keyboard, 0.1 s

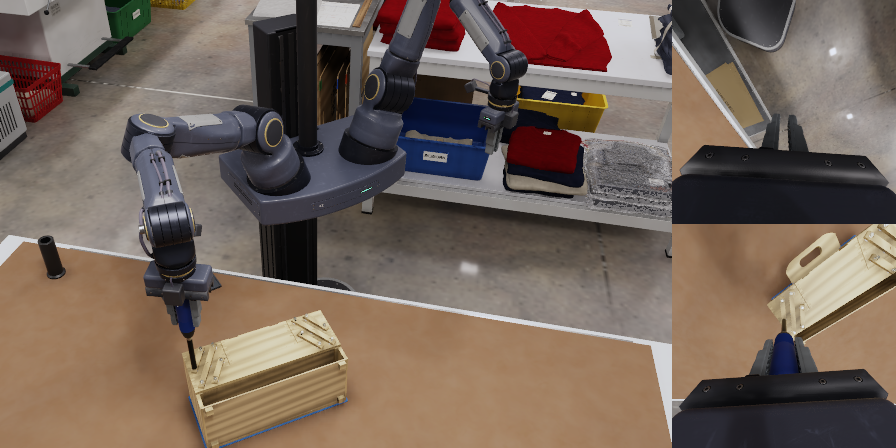R -263 890 848, 0 100 1, 100 0 -10, 30. L 417 874 1445, -1 100 0, 67 1 74, 11. Base. Camera 1186, 1 62 79, 100 -2 0

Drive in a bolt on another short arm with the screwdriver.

R> r3 x29
